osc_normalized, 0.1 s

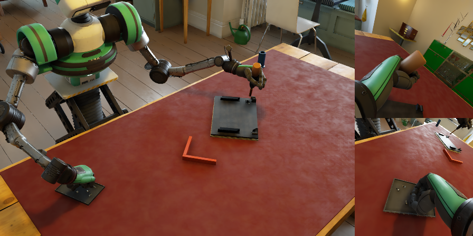R 483 -309 768, -23 -5 -97, -14 99 -2, 0, tips 18 38 106, 19 51 108, 6 44 70, -10 41 62, -22 40 57. L 636 483 947, 85 -40 -35, -47 -87 -16, 0, tips 14 -45 122, 23 -44 124, 5 -46 123, -9 -34 67, -21 -35 66. Base. Camera 1409 -653 1720, -62 54 -58, 66 75 0

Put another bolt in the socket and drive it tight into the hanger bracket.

[0.000, -0.001, 0.008, 0.000, 0.000, 0.000, 1.00, 0.000, 0.000, 0.000, 0.000, 0.000, 0.000, 0.000, 0.000, 0.000, 0.000, 0.000, 0.000, 0.000, 0.000, 0.000, 0.000, 0.000, 0.000, 0.000, 0.000, 0.000, 1.00, 0.000, 0.000, 0.000, 0.000, 0.000, 0.000, 0.000, 0.000, 0.000, 0.000, 0.000, 0.000, 0.000, 0.000, 0.000, 0.000, 0.000, 0.000]
